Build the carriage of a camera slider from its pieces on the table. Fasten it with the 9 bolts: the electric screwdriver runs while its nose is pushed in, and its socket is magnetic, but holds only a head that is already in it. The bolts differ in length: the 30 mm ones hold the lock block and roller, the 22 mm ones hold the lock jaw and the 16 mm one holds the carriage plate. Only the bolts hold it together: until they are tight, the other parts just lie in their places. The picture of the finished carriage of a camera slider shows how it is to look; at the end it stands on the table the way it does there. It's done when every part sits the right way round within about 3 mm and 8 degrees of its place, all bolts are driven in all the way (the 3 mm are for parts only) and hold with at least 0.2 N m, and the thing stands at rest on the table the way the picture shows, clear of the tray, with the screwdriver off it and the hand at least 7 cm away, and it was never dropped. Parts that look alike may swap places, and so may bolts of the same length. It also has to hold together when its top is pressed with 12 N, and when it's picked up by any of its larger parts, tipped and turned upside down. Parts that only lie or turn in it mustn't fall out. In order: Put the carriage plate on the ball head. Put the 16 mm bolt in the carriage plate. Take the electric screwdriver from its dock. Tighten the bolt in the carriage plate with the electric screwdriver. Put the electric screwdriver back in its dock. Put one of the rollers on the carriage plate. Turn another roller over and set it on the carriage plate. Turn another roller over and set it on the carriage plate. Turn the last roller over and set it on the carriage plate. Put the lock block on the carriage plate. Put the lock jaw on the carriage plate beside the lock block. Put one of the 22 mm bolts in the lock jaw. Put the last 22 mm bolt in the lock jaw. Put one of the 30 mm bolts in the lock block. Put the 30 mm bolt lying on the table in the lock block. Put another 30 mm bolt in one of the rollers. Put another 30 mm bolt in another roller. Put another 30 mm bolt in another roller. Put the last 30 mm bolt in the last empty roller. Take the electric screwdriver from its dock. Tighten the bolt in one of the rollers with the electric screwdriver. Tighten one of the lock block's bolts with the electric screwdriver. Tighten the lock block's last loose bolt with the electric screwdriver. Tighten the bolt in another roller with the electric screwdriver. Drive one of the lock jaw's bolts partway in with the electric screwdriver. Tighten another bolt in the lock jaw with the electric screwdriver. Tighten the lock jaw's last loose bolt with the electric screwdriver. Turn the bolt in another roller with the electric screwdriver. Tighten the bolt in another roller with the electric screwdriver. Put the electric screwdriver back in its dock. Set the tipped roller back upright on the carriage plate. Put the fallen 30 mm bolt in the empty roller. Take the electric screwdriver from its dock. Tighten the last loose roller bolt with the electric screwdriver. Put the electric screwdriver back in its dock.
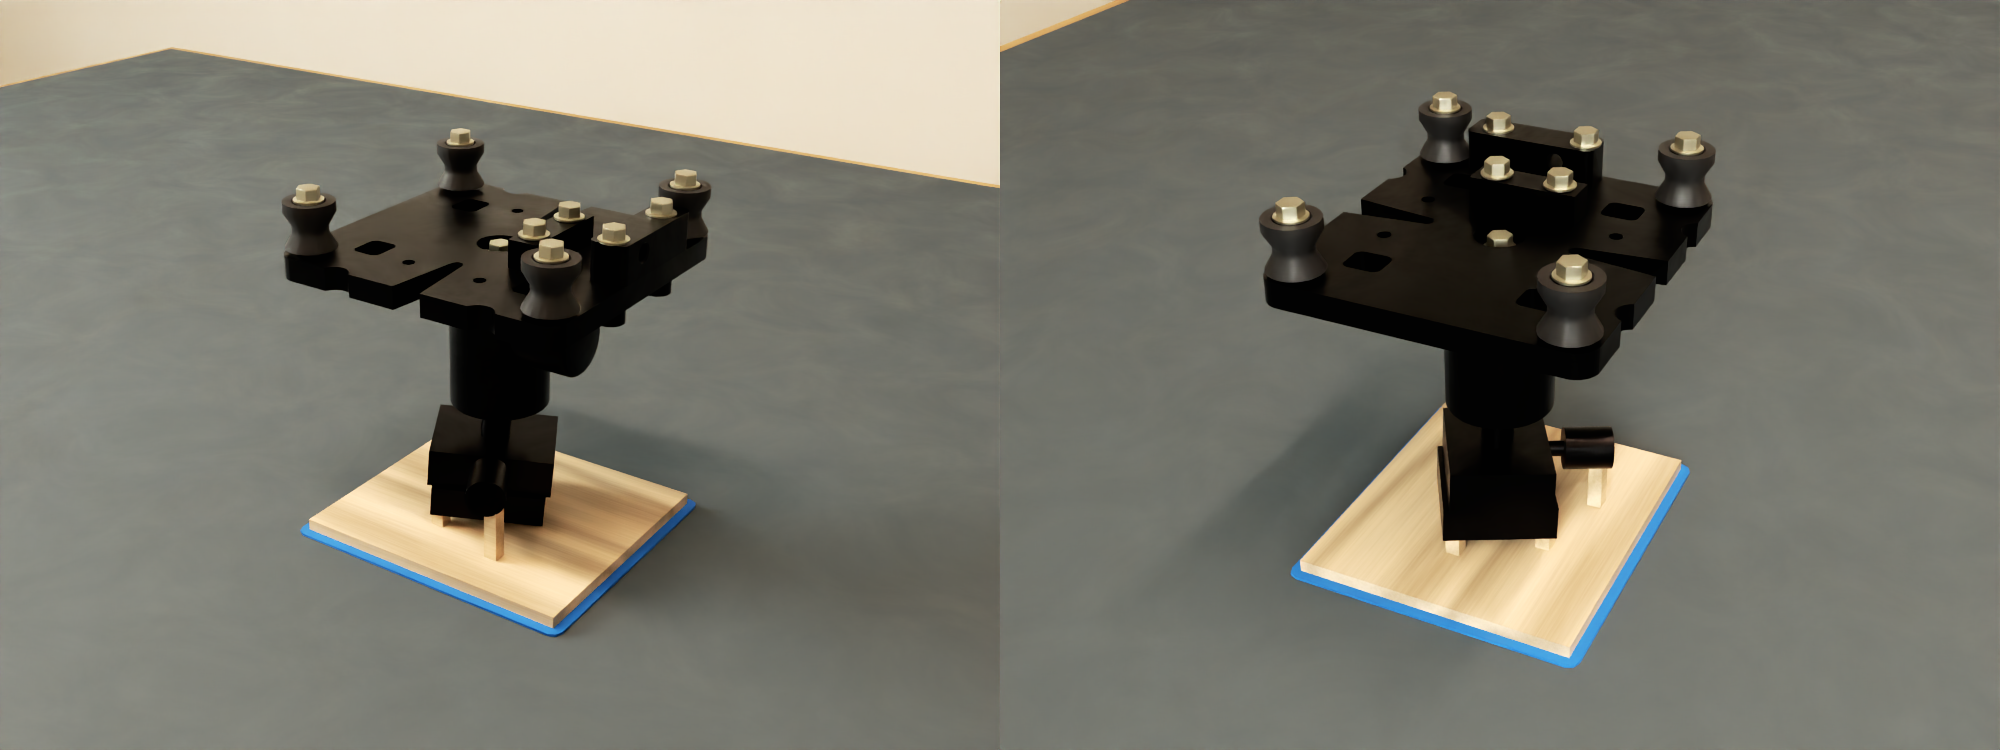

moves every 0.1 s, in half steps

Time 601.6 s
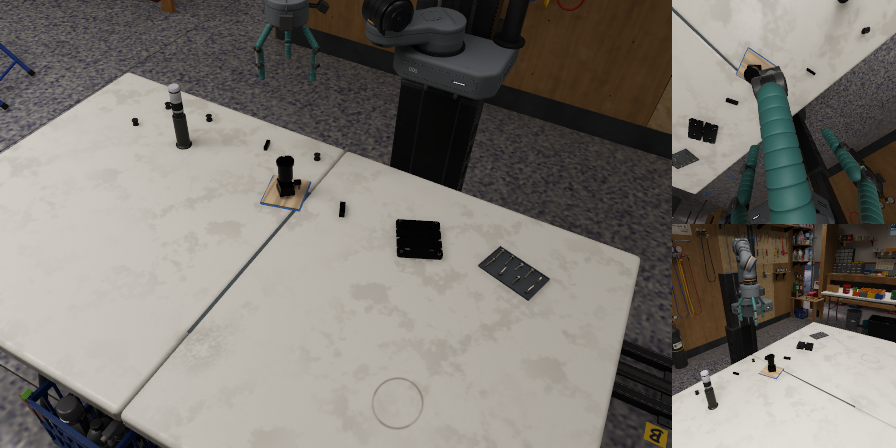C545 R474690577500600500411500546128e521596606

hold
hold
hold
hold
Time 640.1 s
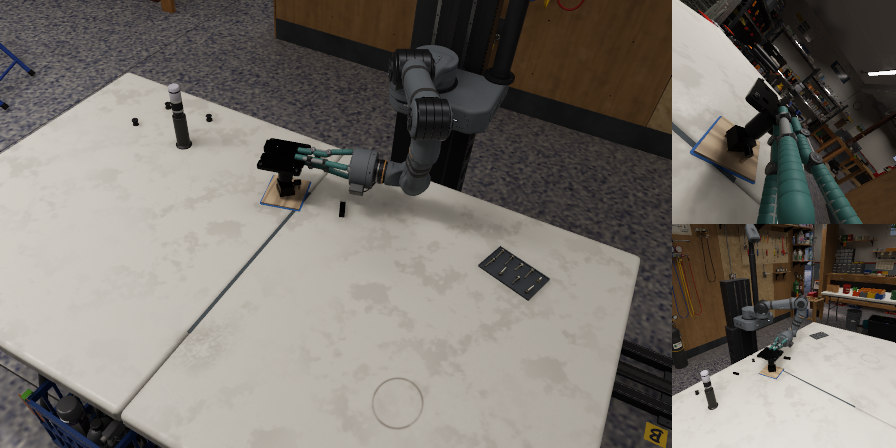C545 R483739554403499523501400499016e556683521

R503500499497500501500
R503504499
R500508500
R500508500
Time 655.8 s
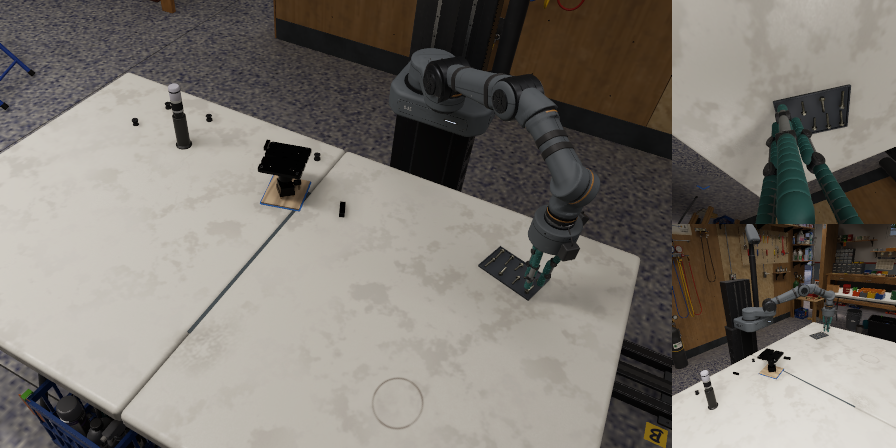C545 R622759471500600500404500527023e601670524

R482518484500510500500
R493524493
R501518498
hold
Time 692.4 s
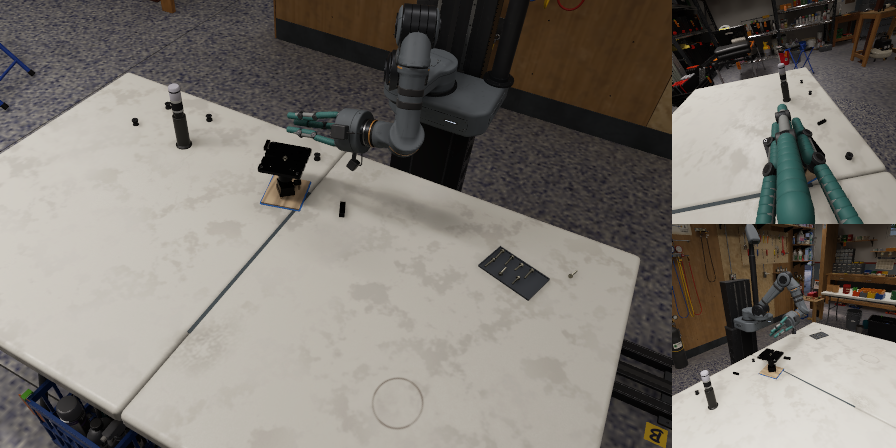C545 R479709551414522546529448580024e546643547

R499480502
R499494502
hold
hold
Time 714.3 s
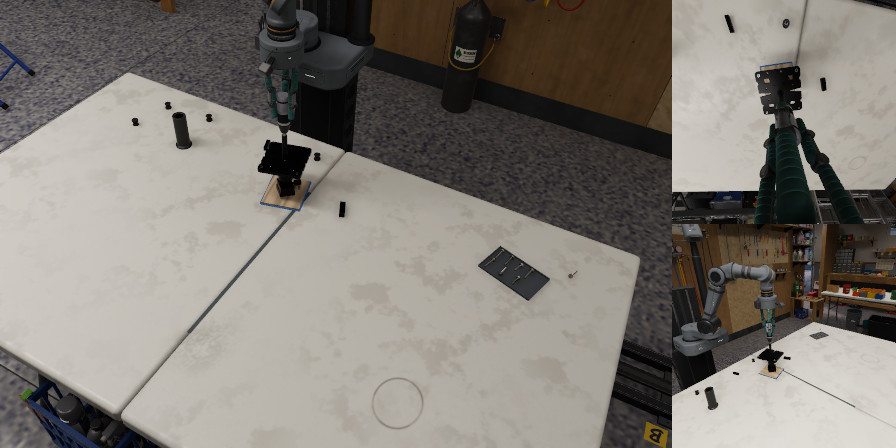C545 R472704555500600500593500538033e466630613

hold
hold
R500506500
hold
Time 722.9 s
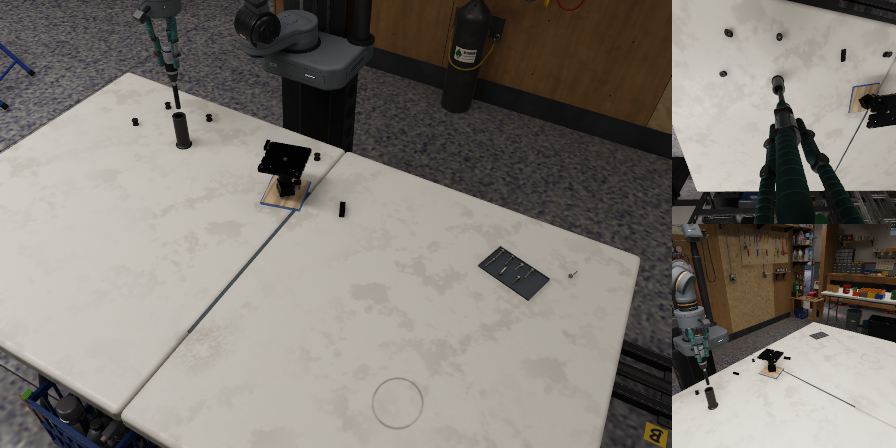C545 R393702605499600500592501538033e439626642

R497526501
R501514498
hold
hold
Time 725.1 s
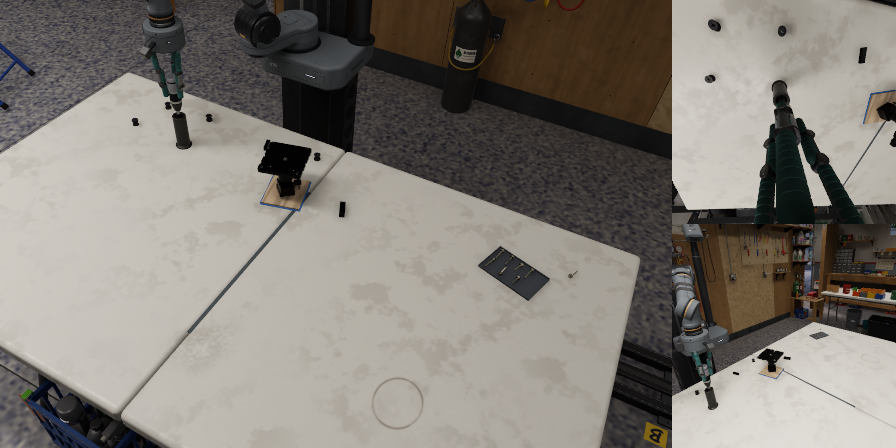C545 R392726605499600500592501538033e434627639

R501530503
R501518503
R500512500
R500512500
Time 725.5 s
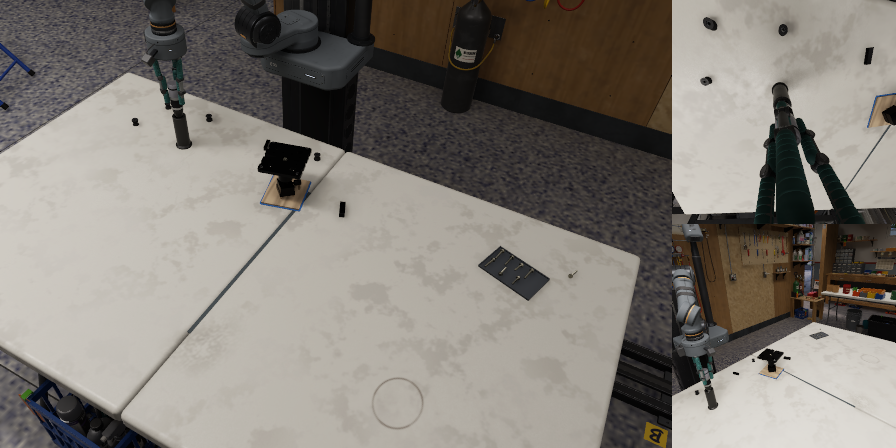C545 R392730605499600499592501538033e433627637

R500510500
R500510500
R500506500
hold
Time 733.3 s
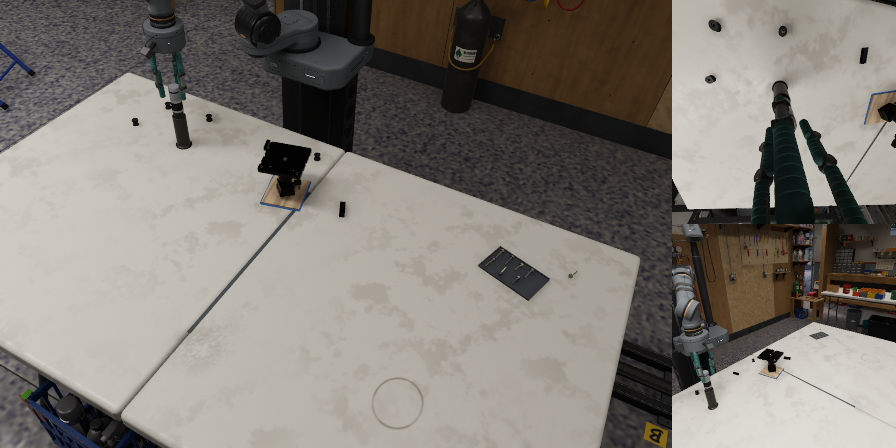C545 R392723605499600499592501538052e435627639

R499428502
R494430506501500498495
R471444524501496498500
R445462543501494498491
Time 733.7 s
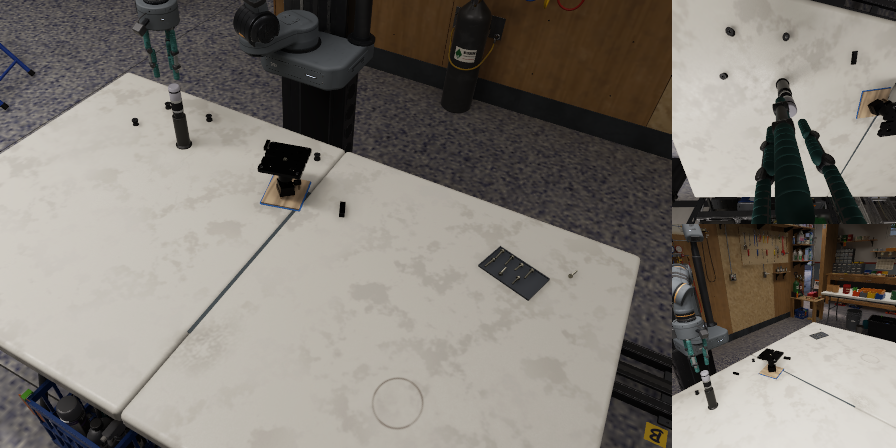C545 R388710608499600500592501540045e436626643

R428476554501492498500
R424484556501490498497
R431508553500490500500
R439538549500492500500
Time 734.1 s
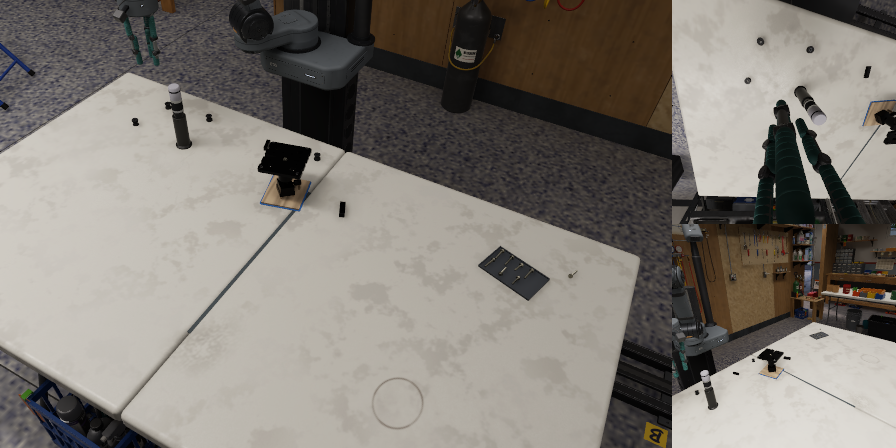C545 R373709620500600500589500546038e426627646

R450564542502494501500
R461578532502496501500
R470586526499496502500
R473588523499496502503
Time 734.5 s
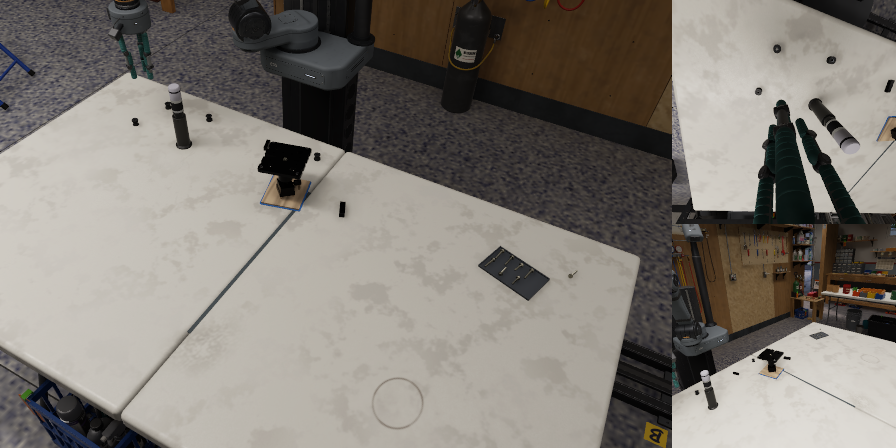C545 R365726627501600500587499550038e416630647

R472588525499496502503
R471588524501496503497
R469588523
R469586523499496502500
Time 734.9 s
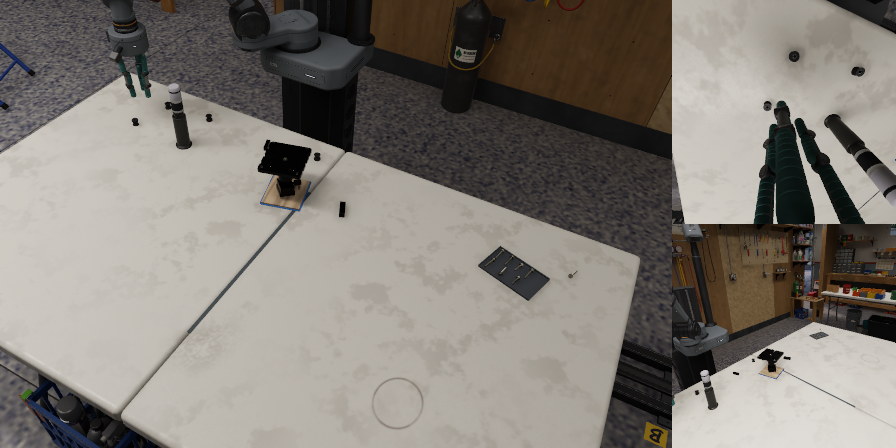C545 R359745632501600501585499552035e405635646

R470580521
R473570516499498502500
R481552500
R490534486
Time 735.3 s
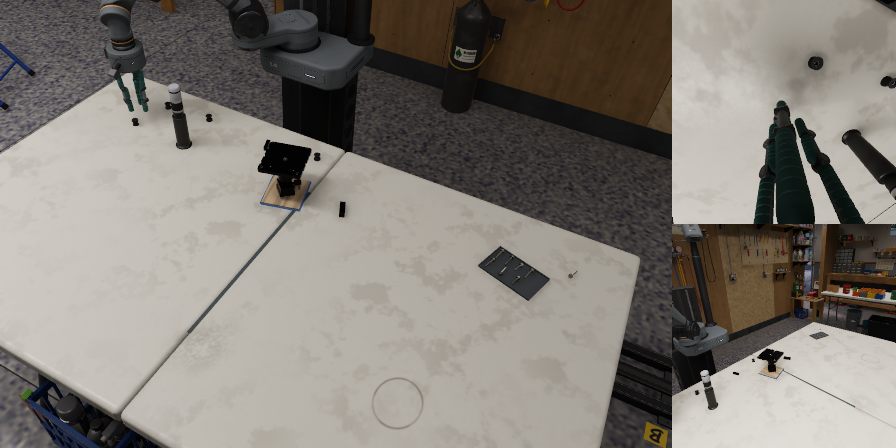C545 R354759634501600500585499553035e394643646

R498516485
hold
hold
hold
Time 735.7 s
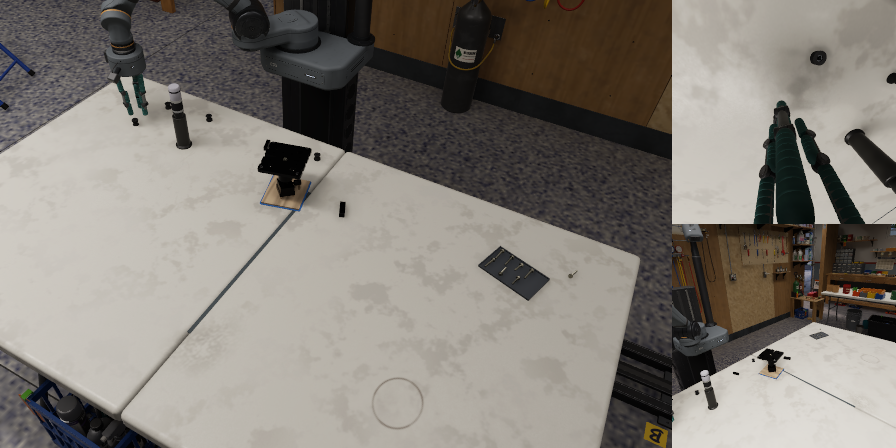C545 R354760633500600500585500553035e393644644

hold
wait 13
R498502499500500500497
R490510489
R484516480500500500495
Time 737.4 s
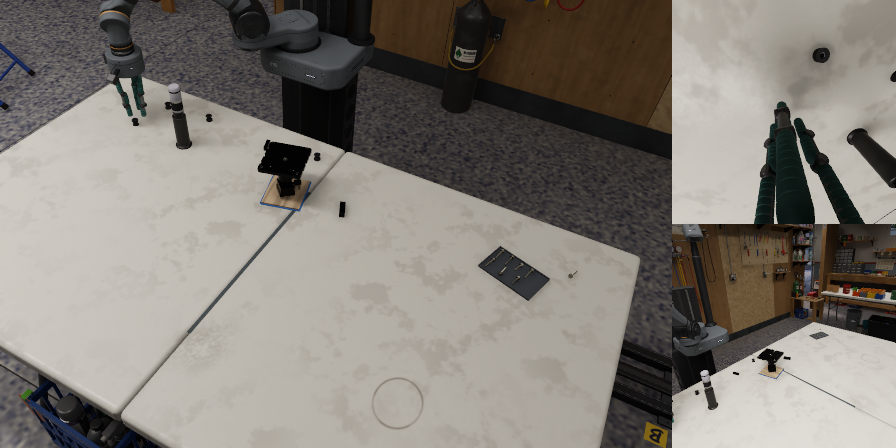C545 R352761631500600500585500553031e392645644

R485522479
R489524484
R494524491
R498520496
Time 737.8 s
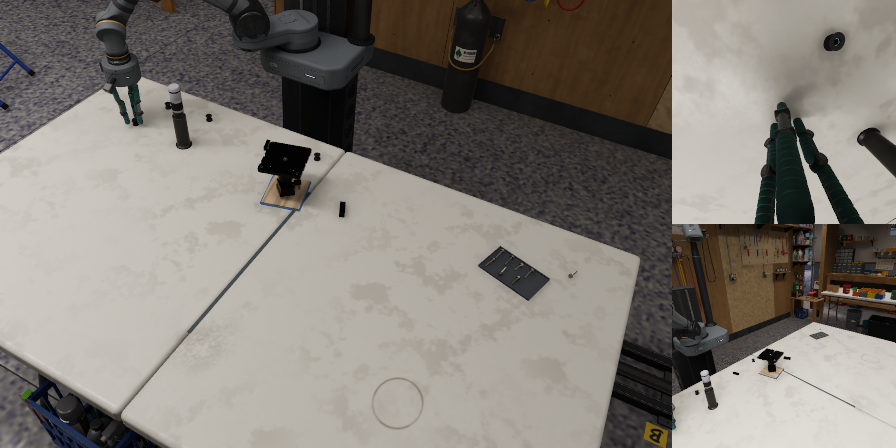C545 R350766628500600500585499553030e389649641

R500512500
hold
hold
R498498499500500500471
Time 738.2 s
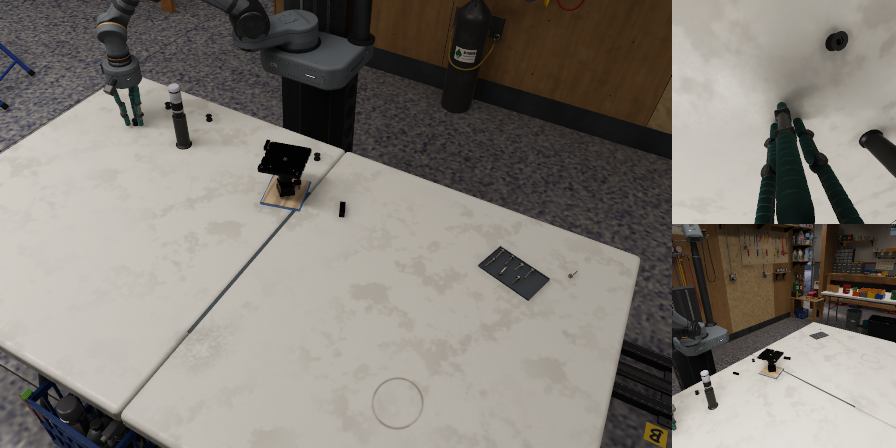C545 R350767628500600500585500553030e388650641

hold
R500500500
hold
hold
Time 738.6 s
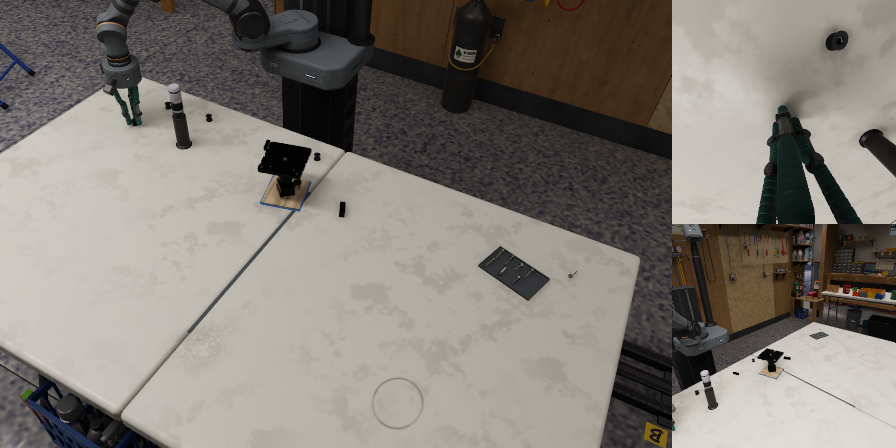C545 R350767628500600500585500553019e388650641

hold
hold
hold
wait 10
R500490500
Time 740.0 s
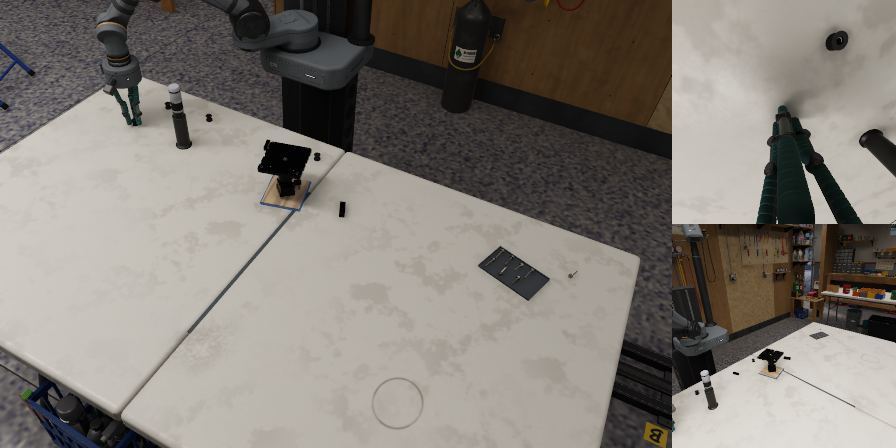C545 R350767628500600500585500553019e388650641

R500472500
R509456496500496500500
R524444489500492500500
R538436481500490500500
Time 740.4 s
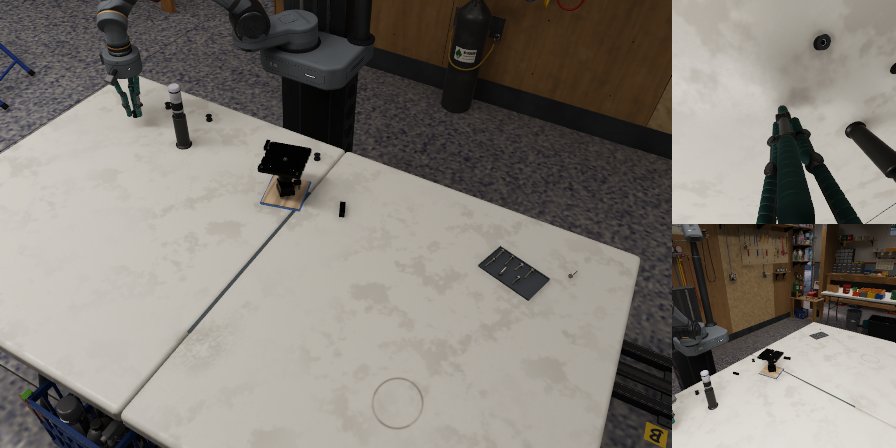C545 R354757627500600500583501556019e393644641

R547428478501488498500
R551422475501488498500
R551420475501488498500
R554422475501486498500
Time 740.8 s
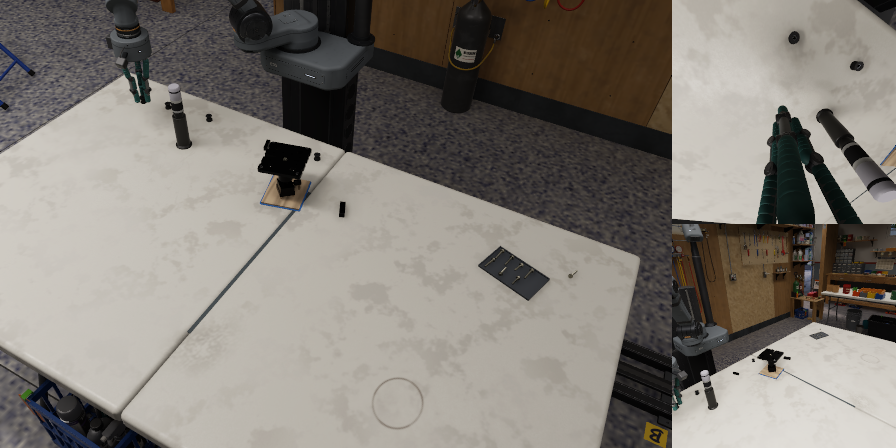C545 R364740622499600500577501564019e408635641

R552424474501486498500e559472511
R552422474501486498500
R550420473500486496500
R552418474500486496500
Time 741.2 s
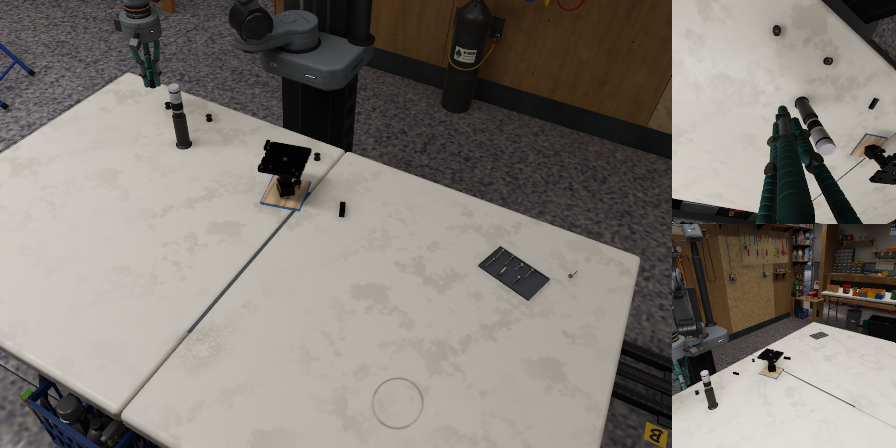C545 R375723616499600500570501572019e422629644

R553418472501486498500
R552420474501486498500
R552422474501488498500
R550422473501488498500
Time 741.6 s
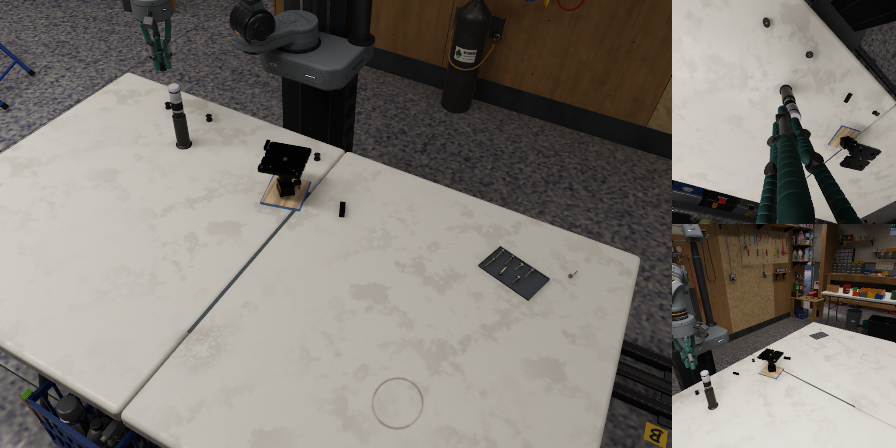C545 R387705610499600500563501578019e433626646

R551422471501486498500
R554424470501484498500
R559428466501484498500
R568440463501482498500
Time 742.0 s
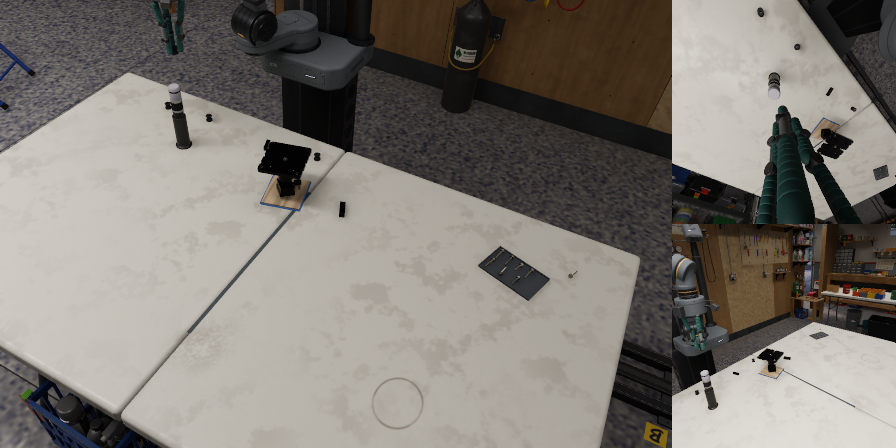C545 R399689604499600500553501585019e439625646

R576452458501480498500
R581474454501478498500
R584500453501478498500
R581524454501478498500
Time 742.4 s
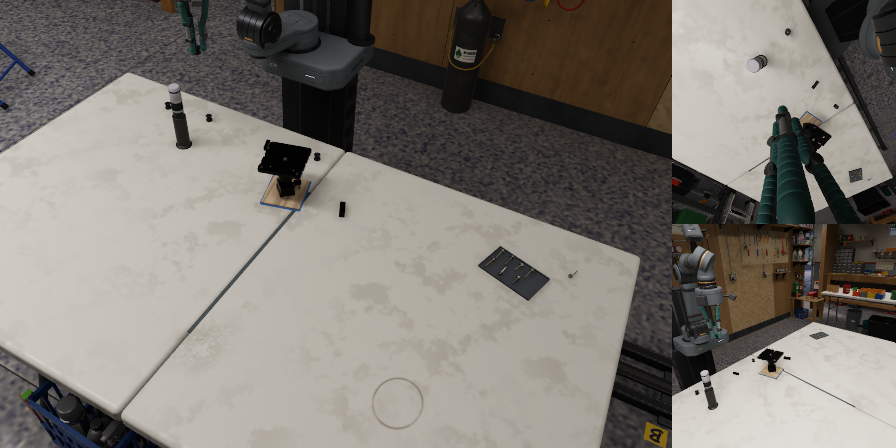C545 R416686594499600500539500592019e445625643

R577542461500480500500
R572556465498480499500
R569562465498482499500
R568562467498482499500
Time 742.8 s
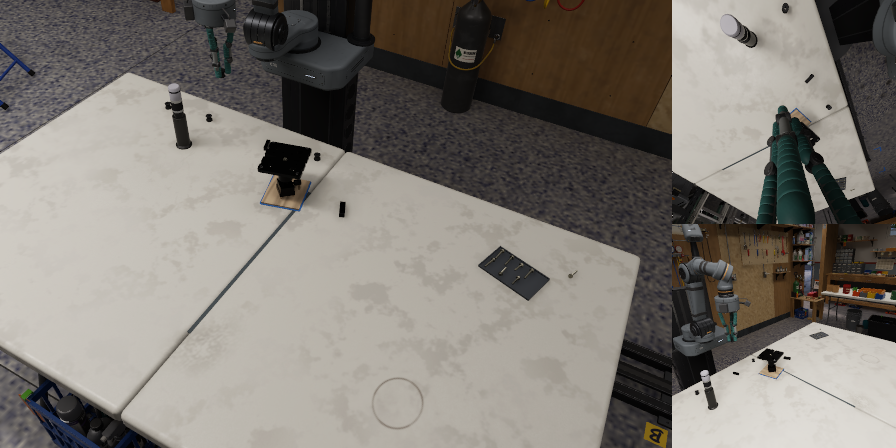C545 R432698586499600501525499597019e452625641

R568562467498482499500
R567560469498482499500
R565560468498482499500
R565562468498482499500
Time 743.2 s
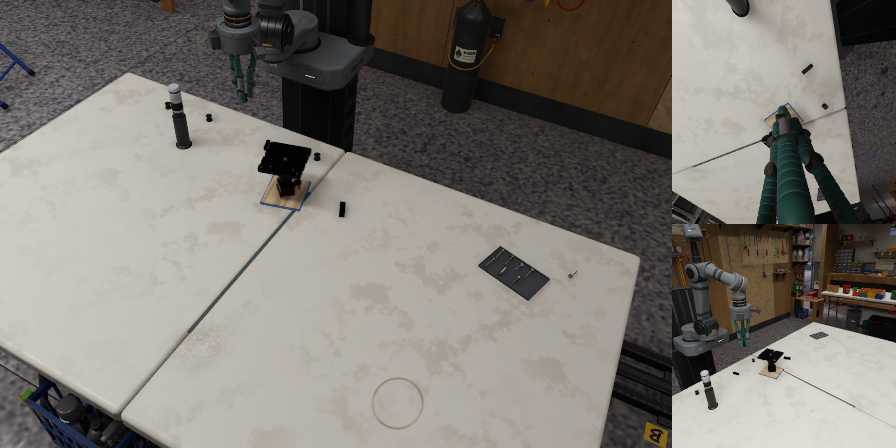C545 R446712579500600501512499599019e457625636

R565562468498484499500
R565560468497484501500
R562558468497484501500
R552554474498486499500
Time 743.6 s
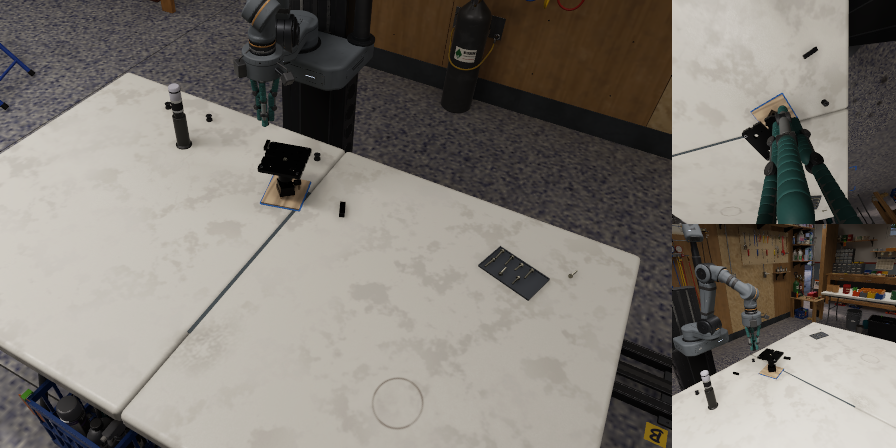C545 R460725573499600501500499600019e462626627

R536550480498490499500
R519542488
R506536494498498499500
R499526497
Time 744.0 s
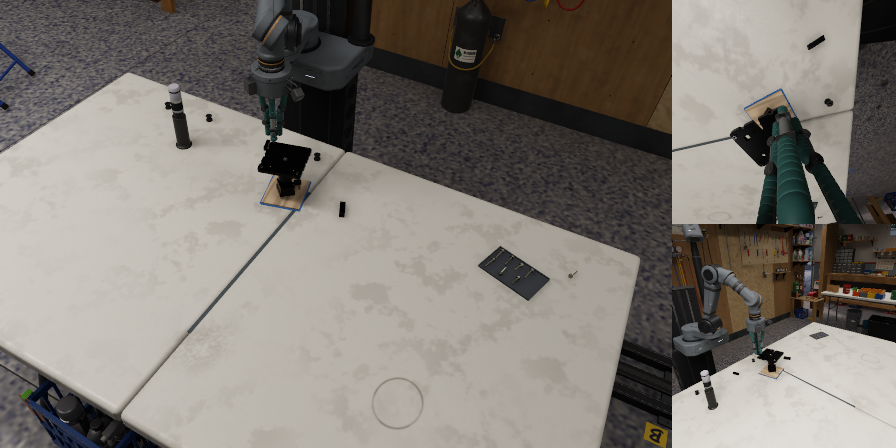C545 R464734570499600501496499600019e465628620

R498512499498500499500
hold
hold
hold
hold
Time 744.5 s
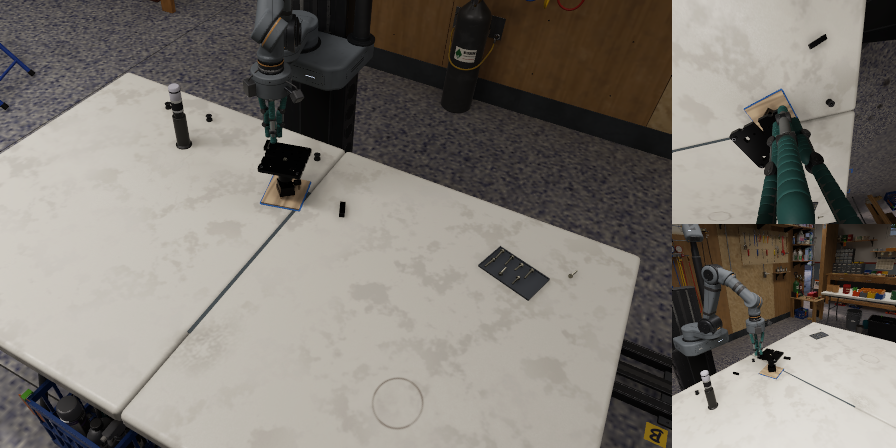C545 R464734570500600500496500600019e464628620

hold
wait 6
R501502498
hold
R499504497
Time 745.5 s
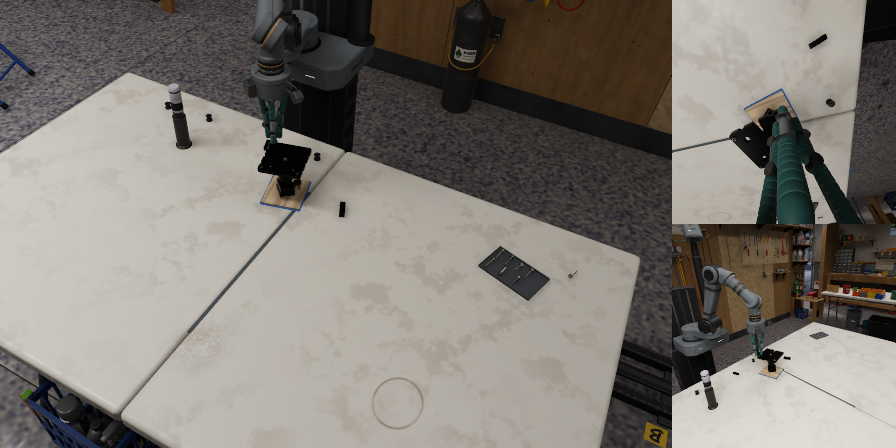C545 R464735570500600500496500600019e464628619

R498506499
R500506500
R500504500
R500504500
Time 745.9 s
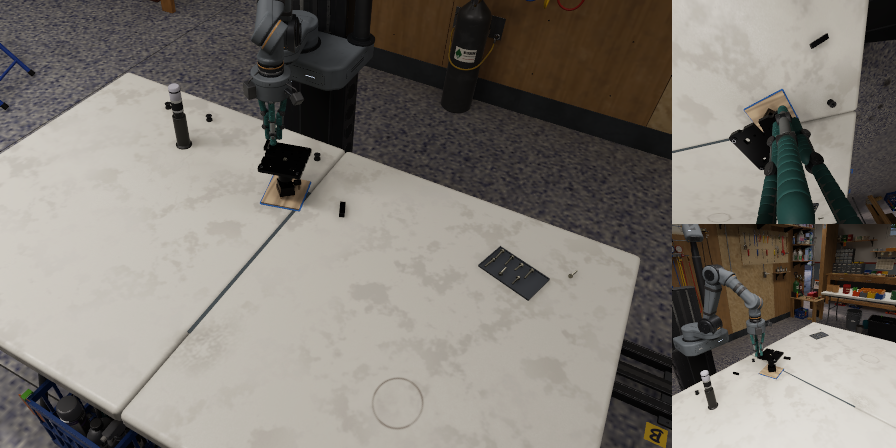C545 R464736570500600500496500600019e464628619

hold
R500502500
R502502501
R502504501
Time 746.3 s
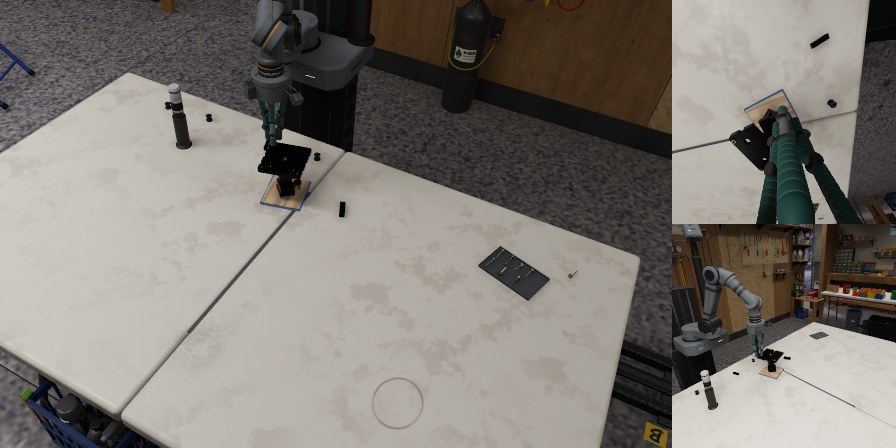C545 R464736570500600500496500600019e464628618

hold
hold
hold
R500502500
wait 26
R500504500500500500514
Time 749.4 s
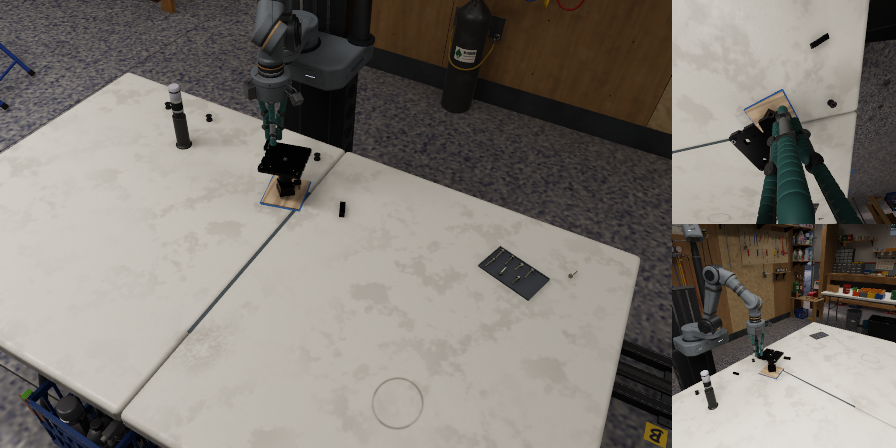C545 R464736570500600500496500600019e464628618

R500504500500500500509
hold
hold
hold
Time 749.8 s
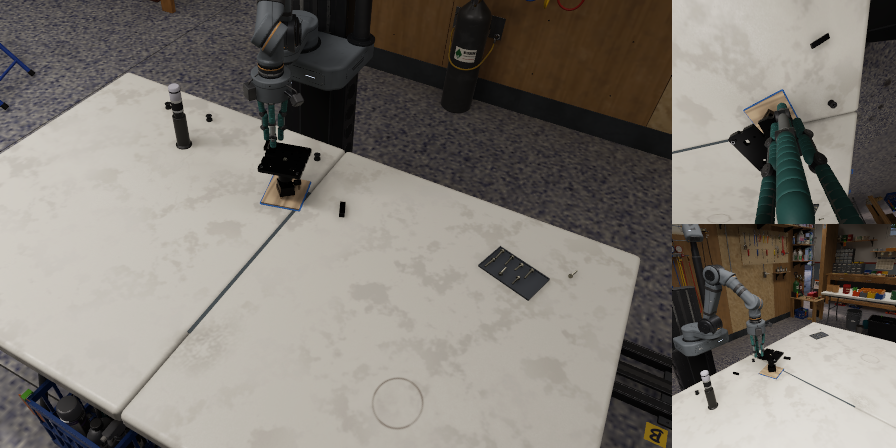C545 R464737570500600500496500600028e464628618

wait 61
R500498500
R502488501
R502474501
R497462505
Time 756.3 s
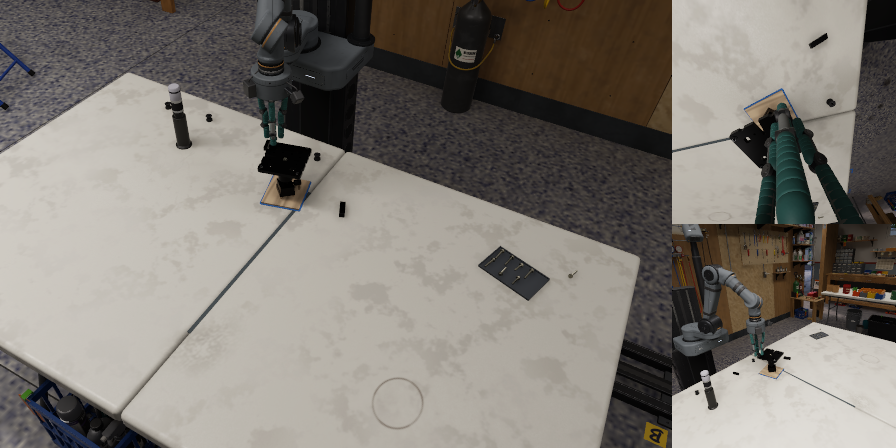C545 R464734570500600500496500600028e464628620

R487456509500498500504
R468468525500494500500
R445490546502490501500
R429506560503488499500
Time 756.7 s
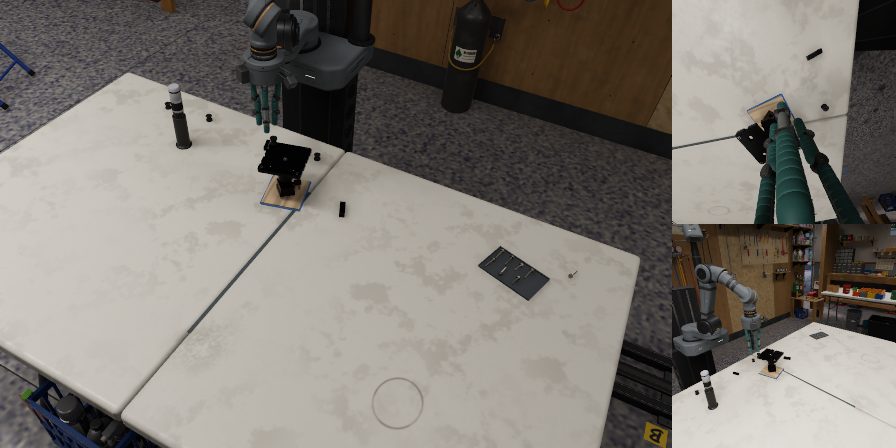C545 R459727574499600499493501600032e461626628

R426510565501488498500
R426510565500488500500
R428506566502488501500
R426506565502488501500
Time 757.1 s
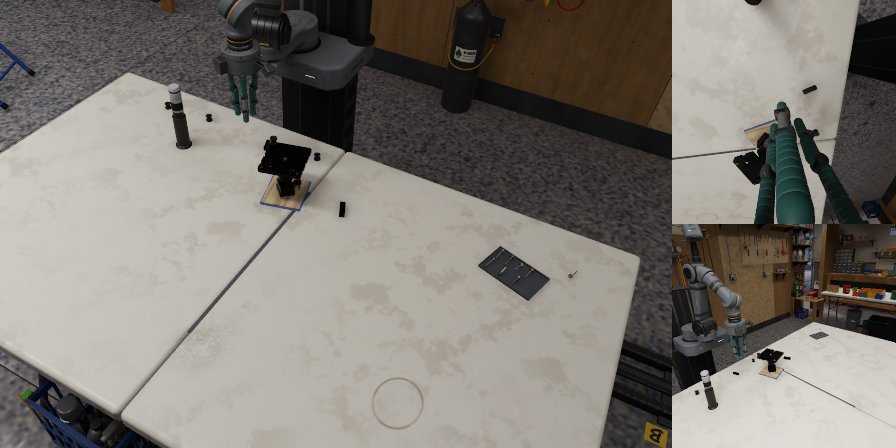C545 R441729590500600499483501598032e454625639

R426508565502490501500
R426512565502490501500
R430514562502488501504
R430518562502488501500
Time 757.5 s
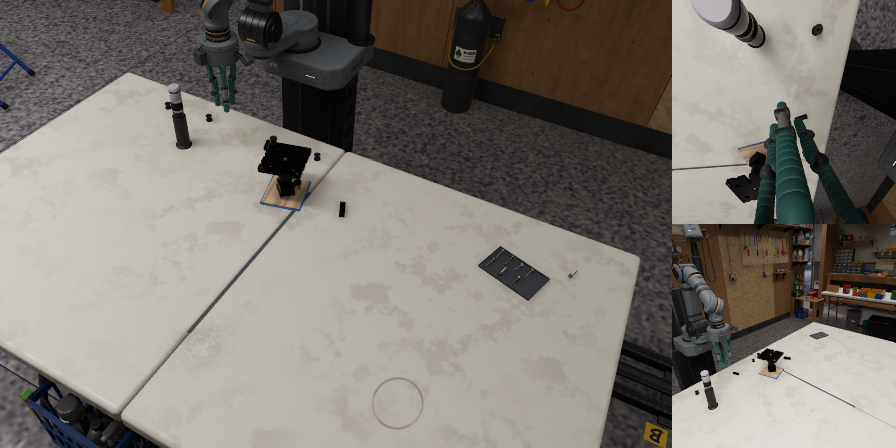C545 R426732603500600499474500597033e448625647

R428522561502488501500
R427524563502488501500
R426524562502488501500
R428528561500490500500
